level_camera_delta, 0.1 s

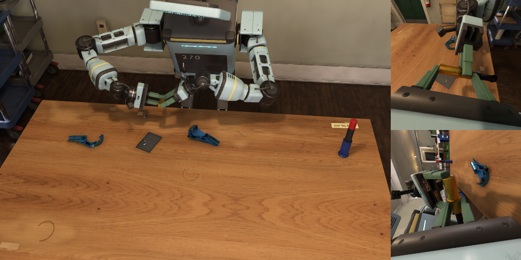R -195 1214 1479, 96 27 -4, -27 94 -21, 23. L -179 1201 1458, -85 52 -6, 7 23 97, 77. Base. Camera 2157, -2 69 72, 100 3 0

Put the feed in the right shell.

R501499500500500500519 L499500501500500500490
